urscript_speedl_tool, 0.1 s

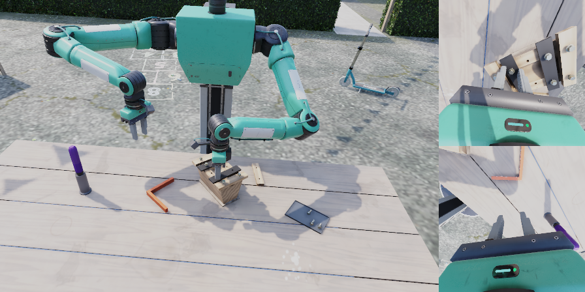R -278 649 951, 0 100 0, -56 0 -83, 37. L 24 759 865, -1 100 0, -1 0 100, 26. Base. Camera 1659, 2 59 81, 100 -4 0

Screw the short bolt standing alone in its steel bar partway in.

speedl(in_tool([0.000, 0.000, 0.000, 0.00, 0.00, 0.00]), a=5) # right
rq_move(169) # right
speedl(in_tool([0.002, 0.005, -0.003, 0.00, 0.00, 0.00]), a=5) # left
rq_move(215) # left
set_base([0.000, 0.000, 0.00])
